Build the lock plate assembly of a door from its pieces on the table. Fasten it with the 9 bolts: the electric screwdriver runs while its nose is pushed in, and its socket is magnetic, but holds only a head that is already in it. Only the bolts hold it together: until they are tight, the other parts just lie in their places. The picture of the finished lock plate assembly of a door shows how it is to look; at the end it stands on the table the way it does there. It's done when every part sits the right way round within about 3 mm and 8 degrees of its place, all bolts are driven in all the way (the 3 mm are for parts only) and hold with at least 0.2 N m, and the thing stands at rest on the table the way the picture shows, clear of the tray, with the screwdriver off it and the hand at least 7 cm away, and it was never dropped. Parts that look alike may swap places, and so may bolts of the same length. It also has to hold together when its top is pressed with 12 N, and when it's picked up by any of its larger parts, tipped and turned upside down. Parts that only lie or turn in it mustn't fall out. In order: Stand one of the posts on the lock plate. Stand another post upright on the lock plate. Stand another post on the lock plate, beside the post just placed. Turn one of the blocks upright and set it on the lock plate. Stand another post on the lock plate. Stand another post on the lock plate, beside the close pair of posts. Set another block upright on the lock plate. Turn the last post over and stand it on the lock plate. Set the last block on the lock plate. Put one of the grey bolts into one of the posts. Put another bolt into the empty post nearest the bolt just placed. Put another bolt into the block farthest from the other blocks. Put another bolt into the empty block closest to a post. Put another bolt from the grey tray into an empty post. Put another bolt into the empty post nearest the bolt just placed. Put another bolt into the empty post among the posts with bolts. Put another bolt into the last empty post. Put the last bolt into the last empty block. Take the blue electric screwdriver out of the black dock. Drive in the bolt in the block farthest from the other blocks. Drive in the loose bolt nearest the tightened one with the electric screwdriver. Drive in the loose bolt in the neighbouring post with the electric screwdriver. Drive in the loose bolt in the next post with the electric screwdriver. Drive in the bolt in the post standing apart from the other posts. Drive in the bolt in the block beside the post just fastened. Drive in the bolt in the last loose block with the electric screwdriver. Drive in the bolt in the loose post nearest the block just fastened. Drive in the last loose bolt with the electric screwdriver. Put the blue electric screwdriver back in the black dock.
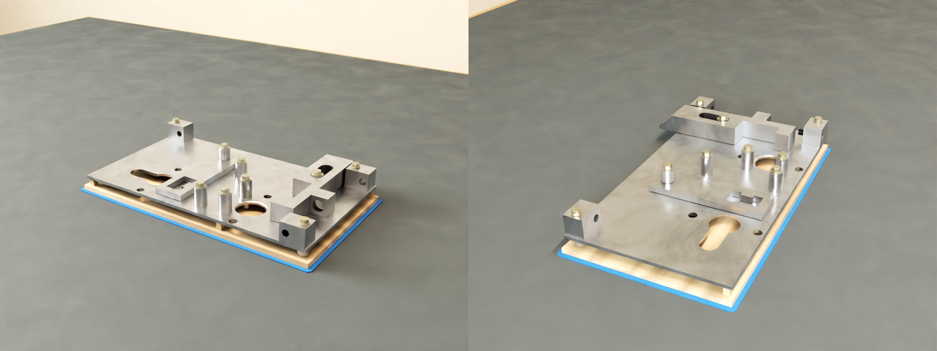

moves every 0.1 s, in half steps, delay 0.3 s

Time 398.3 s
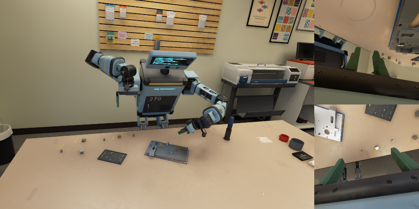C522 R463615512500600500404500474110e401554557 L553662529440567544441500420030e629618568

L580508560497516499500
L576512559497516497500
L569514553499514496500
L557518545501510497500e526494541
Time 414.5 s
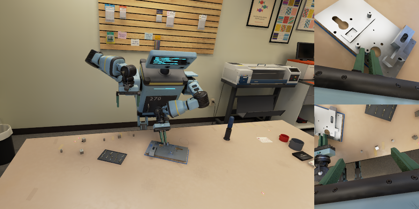C522 R463615512500600500404500474110e401554557 L524678513520571432404501472011e584608548

L500498500
L500492500
L500484500
L502474499
L502466499
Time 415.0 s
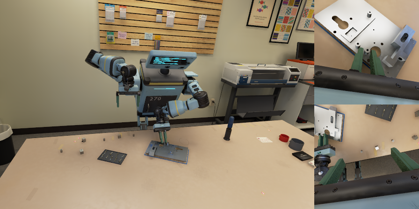C522 R463615512500600500404500474110e401554557 L524678513520571432404501472017e584608548

L502462499
L500466500
L500476500e500480500
L499486498
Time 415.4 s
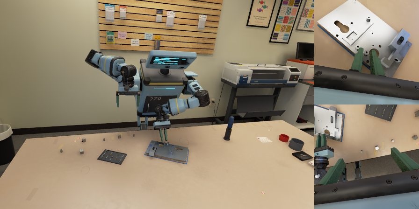C522 R463615512500600500404500474110e401554557 L524673513520571432404500472017e585605548

hold
hold
hold
hold
